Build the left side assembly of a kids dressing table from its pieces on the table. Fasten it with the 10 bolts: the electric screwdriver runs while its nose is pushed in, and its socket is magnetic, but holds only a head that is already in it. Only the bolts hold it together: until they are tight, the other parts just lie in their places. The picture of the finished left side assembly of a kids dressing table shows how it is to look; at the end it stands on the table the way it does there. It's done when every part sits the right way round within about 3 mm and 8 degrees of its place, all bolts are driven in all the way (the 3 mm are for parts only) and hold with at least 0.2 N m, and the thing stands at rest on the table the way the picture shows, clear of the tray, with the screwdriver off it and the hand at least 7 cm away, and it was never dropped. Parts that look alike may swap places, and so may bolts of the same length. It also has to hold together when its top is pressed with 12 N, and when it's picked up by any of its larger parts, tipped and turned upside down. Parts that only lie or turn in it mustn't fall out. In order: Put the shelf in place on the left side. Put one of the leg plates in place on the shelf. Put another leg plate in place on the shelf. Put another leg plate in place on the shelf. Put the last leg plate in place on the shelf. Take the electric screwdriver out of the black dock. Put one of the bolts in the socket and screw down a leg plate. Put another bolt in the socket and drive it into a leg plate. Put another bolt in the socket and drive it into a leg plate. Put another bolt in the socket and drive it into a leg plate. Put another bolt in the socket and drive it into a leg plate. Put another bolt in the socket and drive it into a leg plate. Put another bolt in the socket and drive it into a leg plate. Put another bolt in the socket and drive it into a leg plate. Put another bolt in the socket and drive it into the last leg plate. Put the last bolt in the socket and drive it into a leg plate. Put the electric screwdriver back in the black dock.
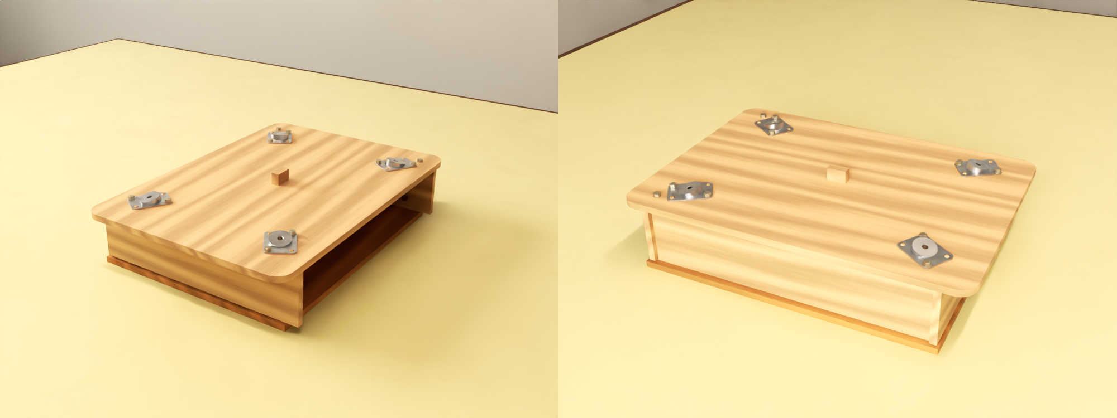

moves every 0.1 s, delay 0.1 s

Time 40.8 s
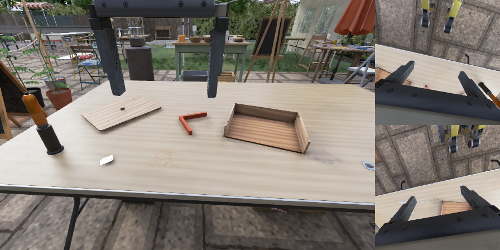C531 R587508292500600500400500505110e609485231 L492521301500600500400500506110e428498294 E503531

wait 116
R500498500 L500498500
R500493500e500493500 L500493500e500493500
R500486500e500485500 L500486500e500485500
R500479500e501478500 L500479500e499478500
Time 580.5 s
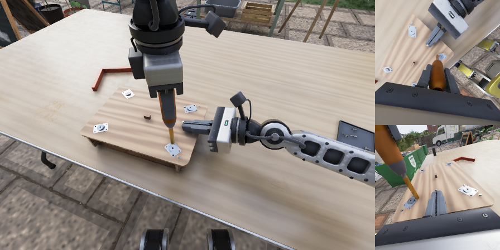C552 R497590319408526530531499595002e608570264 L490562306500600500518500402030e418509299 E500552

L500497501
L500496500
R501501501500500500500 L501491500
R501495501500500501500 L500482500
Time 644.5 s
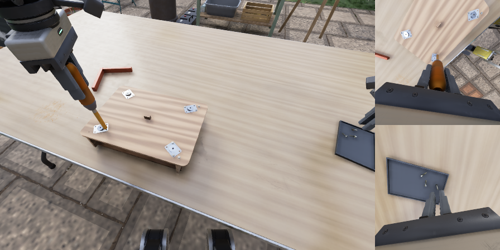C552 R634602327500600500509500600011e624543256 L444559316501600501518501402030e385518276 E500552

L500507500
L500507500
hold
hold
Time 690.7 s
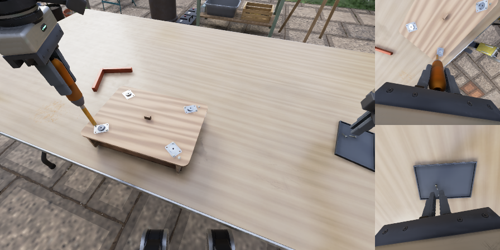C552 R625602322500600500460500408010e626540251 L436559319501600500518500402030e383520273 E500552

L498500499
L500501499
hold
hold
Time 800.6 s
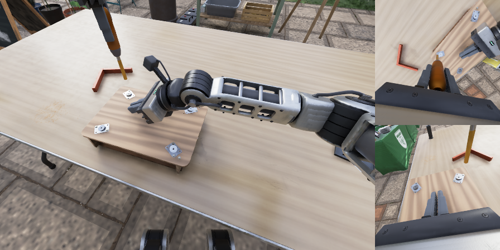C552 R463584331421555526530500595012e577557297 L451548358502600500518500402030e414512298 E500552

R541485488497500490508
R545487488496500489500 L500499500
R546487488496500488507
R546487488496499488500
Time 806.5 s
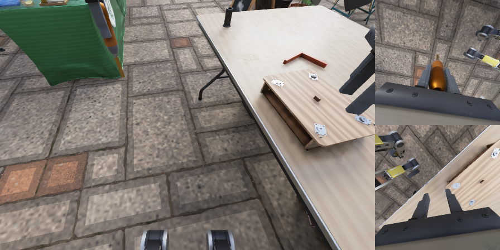C552 R571553303500600501530499595040e624524260 L451548357501600500518500402030e414513299 E500552

B540500500
B546500500
R500500501 L500500500 B552500501
B557500501
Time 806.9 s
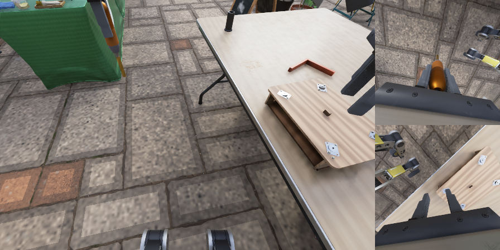C552 R572553302500600500530500595040e624524260 L451548358501600500518500402030e415512299 E500552

B562500500
B565500500
B567500500
B569500501
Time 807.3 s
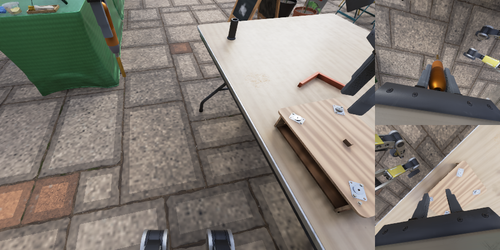C552 R572553302500600500530500595040e624524260 L451548357501600500518500402030e414512298 E500552

B570500501
B569500500
B567500500
B565500500
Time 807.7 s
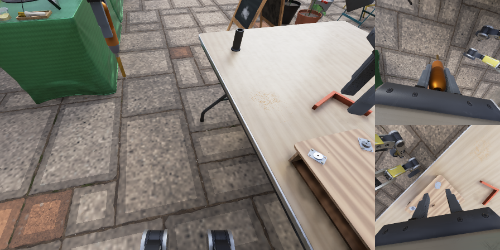C552 R572553302500600500530500595040e624524260 L451548357501600500518500402030e414512298 E500552

B561500500
B557500500
B552500501
B546500501
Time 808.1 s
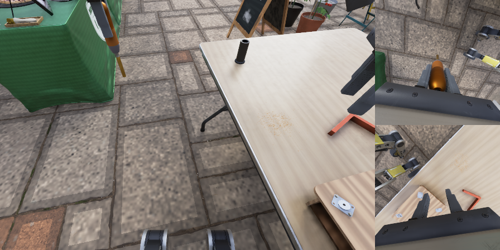C552 R572553302500600500530500595040e624524263 L451548357501600500518500402030e414512301 E500552

B539500500
B532500500
B524500500
B516500500
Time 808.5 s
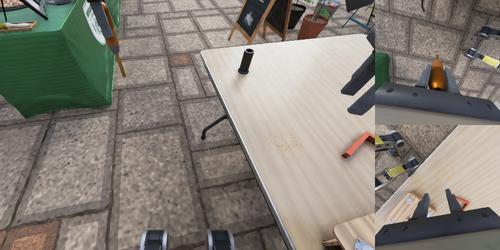C552 R572553302500600500530500595040e624524260 L451548357501600500518500402030e414512298 E500552

B508500500
L501499499 B502500498
R502499497501501500500 L504499501500501500500 B501500492
R506500494500502500500 L509499503500502500500 B502500483
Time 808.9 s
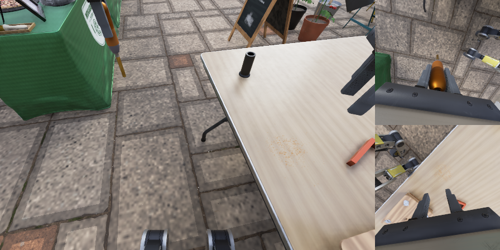C552 R572553302500600500530500595040e624524260 L451548357501600500518500402030e415512298 E500552

R509501493500503500500 L514499505500503500500 B504500474
R510500491500503500500 L517499505500504500500 B505500466
R510500490500503500500 L518499505500504500500 B506500458
R510500491500504500500 L518499505501504500500 B507500451
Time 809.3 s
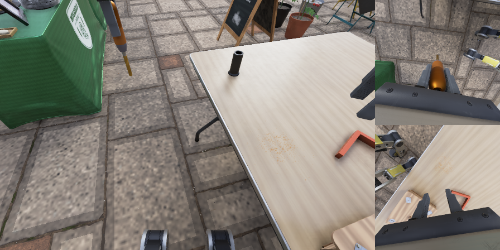C552 R575553299500600500534500594040e626524255 L457548359502600500514500401030e420512300 E500552

R509500491500504500500 L517499504501503500500 B508500445
R508500491500503500500 L515499504500503500500 B509499439
R507500492500502500500 L513499503500503500500 B510499434
R507500493500502500500 L513499503500502501500 B510499429
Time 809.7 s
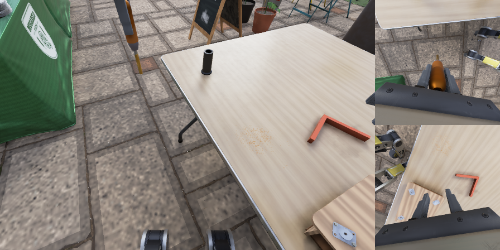C552 R579553295500600501539500592040e628525249 L464548361502600500509500400030e427512302 E500552

R506500493500502500500 L511499502500502501500 B510500426
R505500494500502500500 L510499502501502500500 B511500423
R503500495500502500500 L507499502 B511499420
R503500497 L506499501500501500500 B511499419
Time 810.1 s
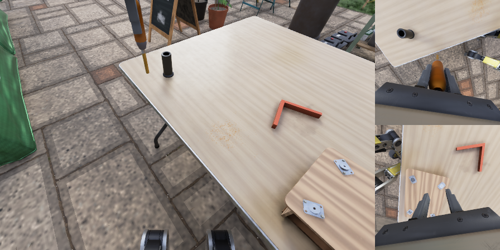C552 R582553292500600501542499591040e630525240 L469548363501600500505500400030e435511306 E500552

R504500497500501500500 L506499500 B511499419
L502499500500501500500 B511499420
R499500500 B511499422
R498500501 L498499499 B511499424
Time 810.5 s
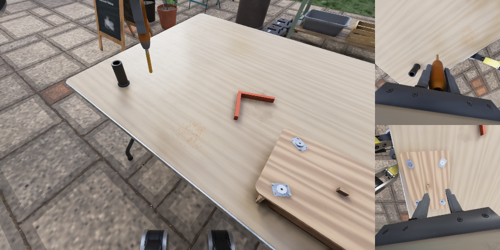C552 R583553291500600501543499590040e629525243 L471548363501600500504500400030e434511304 E500552

R498500502500499500500 L496499499500499500500 B510499427
R497500504 L493499498 B510500431
R496500505500498500500 L491499498500498500500 B509500436
R494500506499498500500 L489499498500498499500 B508500442
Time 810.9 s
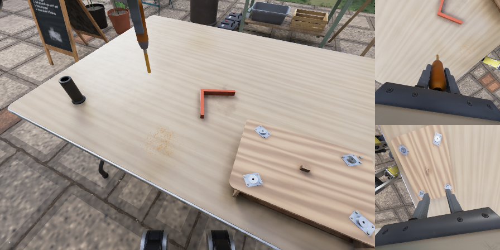C552 R582553293500600501542499591040e628525244 L469548363501600500505500400030e432511304 E500552

R495500506499498500500 L489499497500498499500 B507499449
R494499507500497500500 L488499496501497500500 B506499456
R493500508500497500500 L486500496500497500500 B505500463
R491500508500497500500 L484499496500497500500 B504500470
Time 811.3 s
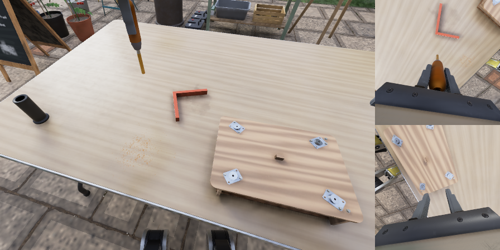C552 R579553295500600500539500592040e628525249 L464548361501600500508500400030e427512302 E500552

R490500508500497500500 L483499495500496500500 B503500479
R490500509500496500500 L483499495500496500500 B502500488
R489500510501496500500 L482499494500496500500 B501500495
R490500509501497500500 L483499495500497500500
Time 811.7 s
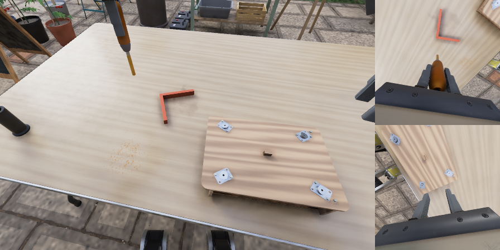C552 R574553300500600500533500594040e625525257 L456548359501600500515500401030e418512300 E500552

R493500506500498500500 L487499496500498500500
R496500504500498500500 L493499497
L497499498500499500500
hold
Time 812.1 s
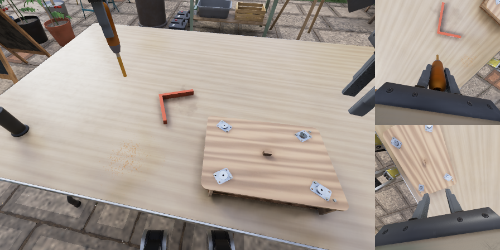C552 R572553302500600500530500595040e624525260 L451548358501600500517500401030e415513299 E500552

hold
hold
hold
L500499500
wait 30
L499495499
L497487498
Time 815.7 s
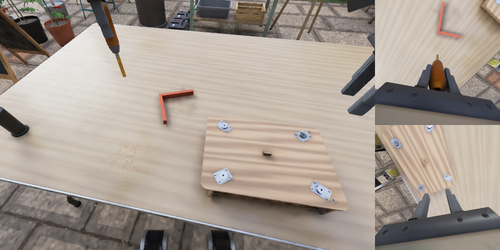C552 R572553302500600501530500595040e624525260 L451548358501600500518500402030e414513298 E500552

L488484495e493488493
L472492489
L458501485
L452505484
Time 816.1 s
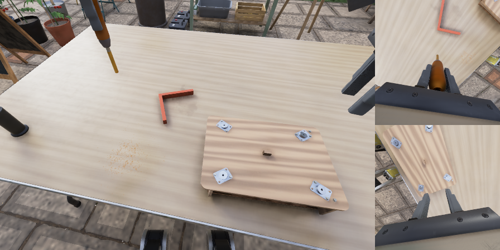C552 R572552302500600500530500595040e624525260 L445543355501600501518501402030e410509295 E500552

L452505484
L453505483
L453504483e472504475
L453504484
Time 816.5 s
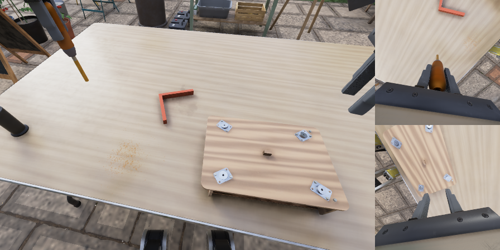C552 R572552302500600501530500595040e624525260 L424546348501600501518500402030e395513285 E500552

L453504485
L452504485
L452504484
L453504483
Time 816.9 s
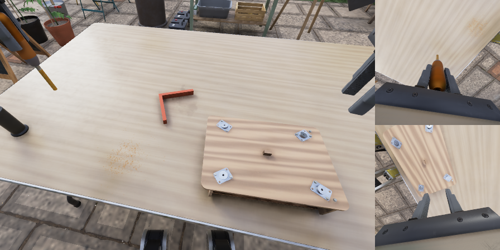C552 R572552302500600500530500595040e624525260 L403548341501600501518500402030e385515275 E500552

L453504483
L453504483
L454504484
L457504485
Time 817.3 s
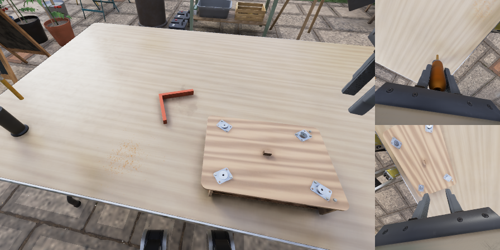C552 R572552302500600501530500595040e624525260 L382550333501600501518500402030e378518265 E500552

L465504488
L477504492
L488504496
hold
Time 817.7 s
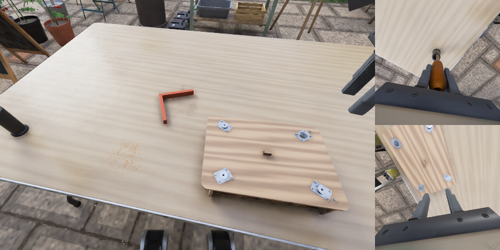C552 R572552302500600501530500595040e624525260 L367552328502600500518500402030e376520260 E500552

hold
hold
hold
L500499500
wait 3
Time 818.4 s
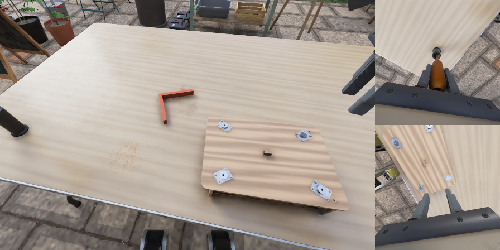C552 R572552302500600501530500595040e624525260 L366553328501600500518500402030e376520260 E500552

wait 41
L500500500
L499505501
L498511501
L498517501e498501497
L499521501
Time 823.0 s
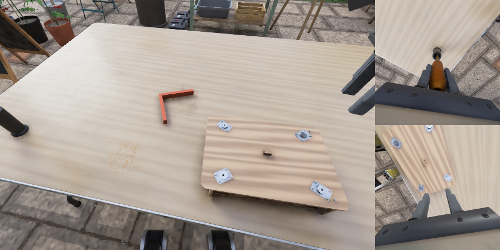C552 R572553302500600500530500595040e624525260 L365558328501600500518500402030e375522259 E500552

L499525500
L499527500
L500524500
L501519500
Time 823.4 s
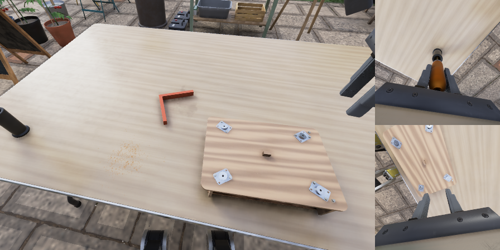C552 R572554302500600500530500595040e625525259 L365569328501600500518500402030e374524258 E500552

L500512500
L500507500
L500505499
L500506499
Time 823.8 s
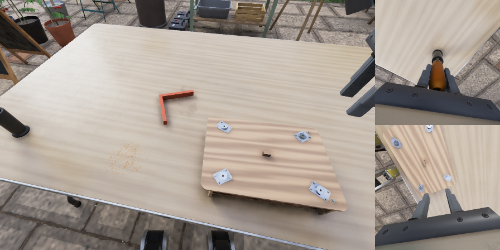C552 R572554302500600500530500595040e624525259 L365575328501600501518500402030e374526257 E500552

L500506500
L500505500
hold
hold
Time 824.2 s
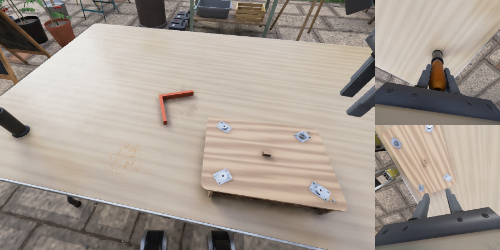C552 R572553302500600501530500595040e624525259 L365577328501600500518500402030e374526257 E500552

hold
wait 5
L500502500
L500504500
L500503500
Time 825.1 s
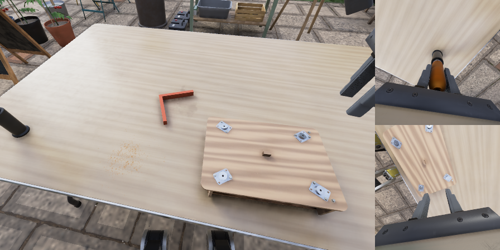C552 R572554302500600501530500595040e624525260 L365578328501600500518500402030e374527257 E500552

L501501500500500500522
L501500500
hold
hold
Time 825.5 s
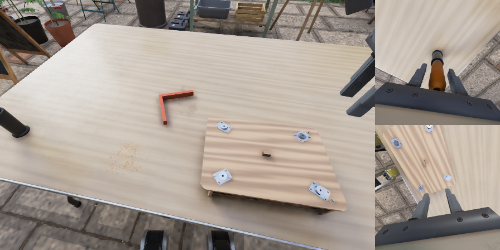C552 R572554302500600501530500595040e624525260 L365579328501600500518500402052e374527257 E500552

L500498500
L500490500
L500480500
L500472500
L500468500
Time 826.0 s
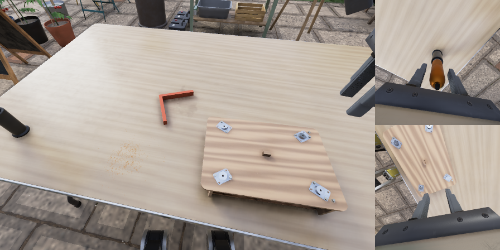C552 R572554302500600501530500595040e624525259 L365574328501600501518500402052e374526257 E500552

L500468500
L500470499
L500475499
L500483500
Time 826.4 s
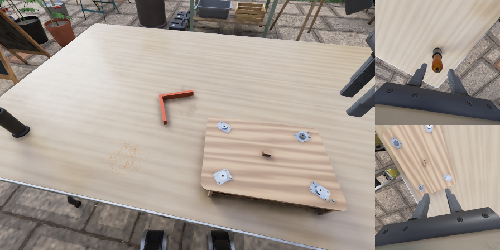C552 R572554302500600501530500595040e624525259 L365560328501600501518500402052e375523259 E500552

L500491501
hold
hold
hold
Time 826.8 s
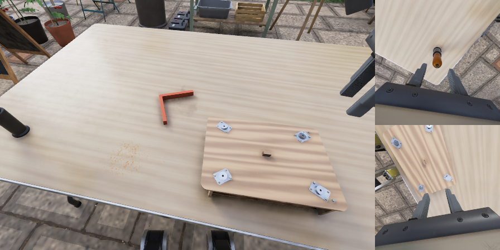C552 R572554302500600501530500595040e624525260 L365555328501600500518500402052e375521260 E500552

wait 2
R500499500
R500491500
R500482500
hold
R500500500
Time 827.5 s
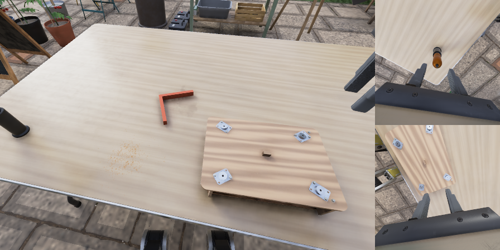C552 R572550302500600501530500595040e624524261 L365555328501600500518500402052e375521260 E500552

R501510500
R501514500
R500511500
hold
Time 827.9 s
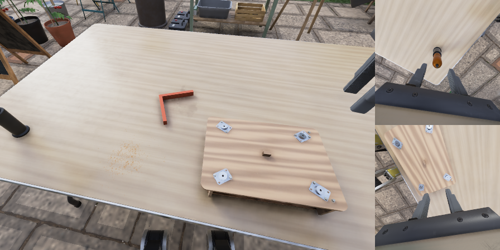C552 R572552302500600501530500595040e624525260 L365555328501600500518500402052e375521260 E500552

hold
hold
hold
hold
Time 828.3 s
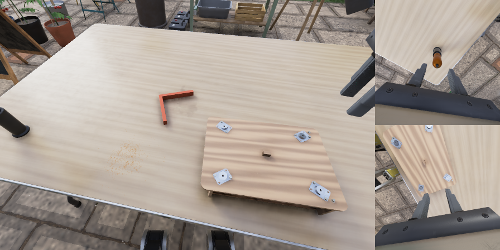C552 R572553302500600500530500595040e624525260 L365555328501600500518500402052e375521260 E500552

hold
hold
hold
hold
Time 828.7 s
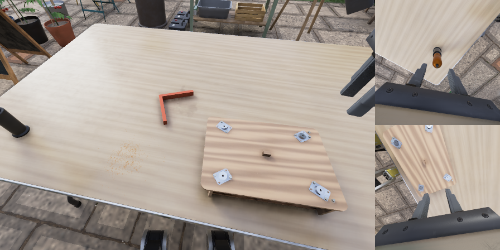C552 R572553302500600501530500595040e624525260 L365555328501600500518500402052e375521260 E500552

hold
hold
hold
hold
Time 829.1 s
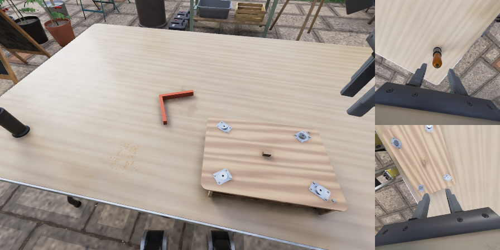C552 R572553302500600501530500595040e624525260 L365555328501600500518500402052e375521260 E500552

done
